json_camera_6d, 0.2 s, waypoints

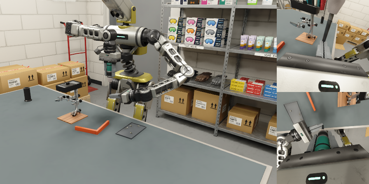R -155 -98 1298, -3 95 32, -88 -18 44, 34. L -149 23 1336, -90 3 43, 40 -29 87, 2. Base. Camera 595, 2 -94 -33
{"right": {"position": [-0.155, -0.098, 1.298], "rotation": [-0.475, 0.271, -0.837, -0.880, -0.179, 0.441], "gripper": 0.034}, "left": {"position": [-0.149, 0.023, 1.336], "rotation": [-0.146, -0.957, -0.252, 0.400, -0.290, 0.869], "gripper": 0.002}, "base": [0.000, 0.000, 0.000]}

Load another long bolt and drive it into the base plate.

{"right": {"position": [-0.155, -0.096, 1.299], "rotation": [-0.475, 0.270, -0.837, -0.879, -0.179, 0.441], "gripper": 0.000}, "left": {"position": [-0.150, 0.020, 1.335], "rotation": [-0.111, -0.956, -0.272, 0.400, -0.294, 0.868], "gripper": 0.000}, "base": [0.000, 0.000, 0.000]}
